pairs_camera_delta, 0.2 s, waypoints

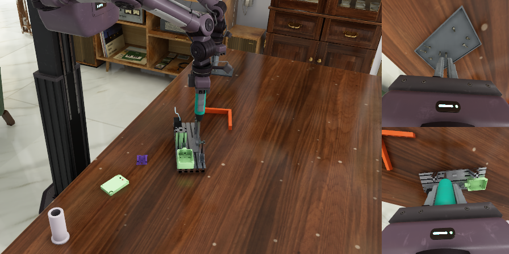R 32 -78 1416, -4 84 54, 9 54 -84, 36. L 117 -309 2024, -4 84 54, 58 46 -67, 8. Base. Camera 873, 4 -84 -54

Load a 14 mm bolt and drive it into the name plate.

R: position x=-1 y=+2 z=+2 rotation rx=+0.3 ry=+0.0 rz=-0.2 grip=-10 | L: position x=-3 y=+10 z=+2 rotation rx=-0.3 ry=+0.2 rz=+0.2 grip=+1 | base forward=+0 left=+0 turn_left=+0.0
